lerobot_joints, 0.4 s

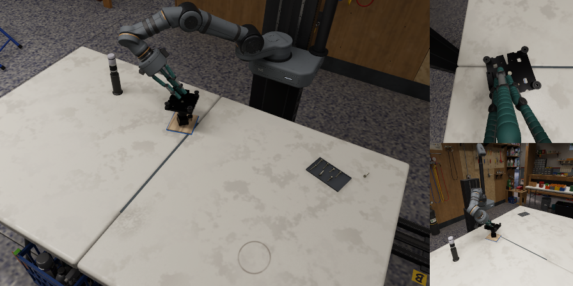R joints 33 14 57 56 -28 131 131, 478 -250 145, -16 64 -75, 75 57 32, 21. Torso joints 679. Base. Camera 1529 410 1098, -64 -30 -71, -46 89 4
{"j1.pos": 33.1, "j2.pos": 13.6, "j3.pos": 56.6, "j4.pos": 56.3, "j5.pos": -28.2, "j6.pos": 131.1, "j7.pos": 130.6, "grip.pos": 16, "t1.pos": 678.8, "forward.pos": 0.0, "left.pos": 0.0, "turn_left.pos": 0.0}

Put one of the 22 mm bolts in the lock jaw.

{"j1.pos": 34.9, "j2.pos": 11.4, "j3.pos": 57.1, "j4.pos": 53.6, "j5.pos": -30.0, "j6.pos": 134.5, "j7.pos": 129.3, "grip.pos": 16, "t1.pos": 678.8, "forward.pos": 0.0, "left.pos": -0.3, "turn_left.pos": 0.0}
